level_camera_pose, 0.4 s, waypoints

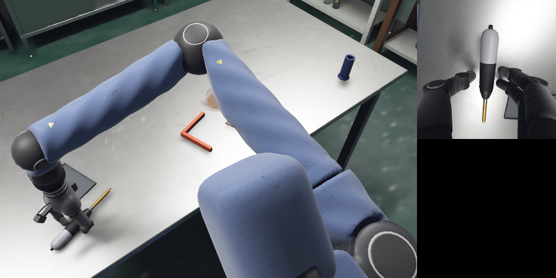R -391 971 515, 0 100 0, -84 0 54, 44, tips 0 -34 176, 15 33 178, -15 32 178. Base. Camera 997, 0 76 65, 100 0 0
R402743379500600500416500554044t500500500i500500500m500500500 B500500500

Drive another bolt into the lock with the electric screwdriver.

R402742379503600504416500554045m500501500
